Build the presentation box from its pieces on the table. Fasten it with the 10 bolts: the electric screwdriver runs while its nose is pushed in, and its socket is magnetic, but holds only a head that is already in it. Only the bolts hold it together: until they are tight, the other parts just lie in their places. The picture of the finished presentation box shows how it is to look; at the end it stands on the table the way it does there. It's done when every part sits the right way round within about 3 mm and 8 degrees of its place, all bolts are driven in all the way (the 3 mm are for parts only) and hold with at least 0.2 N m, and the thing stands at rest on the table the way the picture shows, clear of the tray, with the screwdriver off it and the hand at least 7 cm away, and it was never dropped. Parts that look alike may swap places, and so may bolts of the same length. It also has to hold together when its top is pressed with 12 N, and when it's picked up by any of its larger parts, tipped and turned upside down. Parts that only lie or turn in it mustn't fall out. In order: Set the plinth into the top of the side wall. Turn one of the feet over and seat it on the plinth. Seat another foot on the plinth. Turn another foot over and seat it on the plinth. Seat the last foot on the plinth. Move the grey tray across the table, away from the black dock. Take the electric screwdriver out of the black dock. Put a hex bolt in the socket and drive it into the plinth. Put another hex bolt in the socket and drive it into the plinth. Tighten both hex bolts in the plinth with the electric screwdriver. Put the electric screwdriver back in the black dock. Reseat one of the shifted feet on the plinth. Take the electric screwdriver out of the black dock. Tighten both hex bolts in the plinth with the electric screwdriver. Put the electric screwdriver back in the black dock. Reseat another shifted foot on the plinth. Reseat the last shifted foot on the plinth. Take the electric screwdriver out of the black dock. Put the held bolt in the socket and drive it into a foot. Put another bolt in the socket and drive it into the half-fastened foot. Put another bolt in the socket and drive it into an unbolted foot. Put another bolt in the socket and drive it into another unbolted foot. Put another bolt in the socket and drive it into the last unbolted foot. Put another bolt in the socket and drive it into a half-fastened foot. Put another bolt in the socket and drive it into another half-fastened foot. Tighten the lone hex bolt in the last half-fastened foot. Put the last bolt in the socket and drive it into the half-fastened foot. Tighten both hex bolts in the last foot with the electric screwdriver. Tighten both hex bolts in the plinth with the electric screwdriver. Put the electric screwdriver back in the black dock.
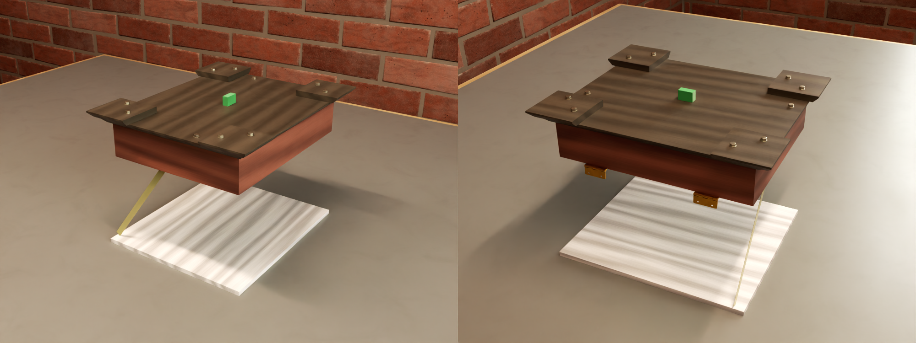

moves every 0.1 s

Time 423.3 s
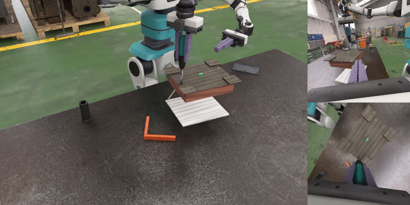C537 R528627488501600501579500439027e457571509 L578650559427514433433500574002e630627678

hold
hold
hold
hold
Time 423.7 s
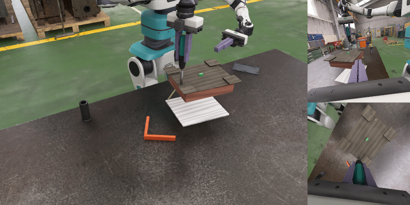C537 R529627488500600500579500439027e457571509 L578650559427514433433500574002e630627678

hold
hold
hold
hold
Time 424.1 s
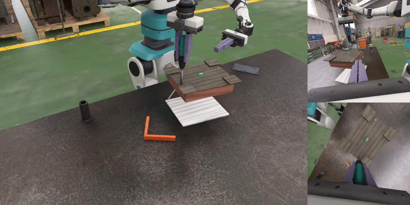C537 R529627488500600501579500439027e457571509 L578650559427514433433500574002e630627678

hold
hold
hold
hold
